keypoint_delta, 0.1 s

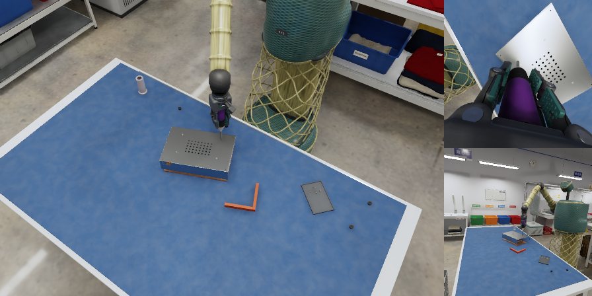R -14 1140 981, 0 100 -1, -92 0 -38, 34. Base. Camera 2132, -1 81 59, 100 1 0

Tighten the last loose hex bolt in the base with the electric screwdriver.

R500502500491500496509500504 B500500500
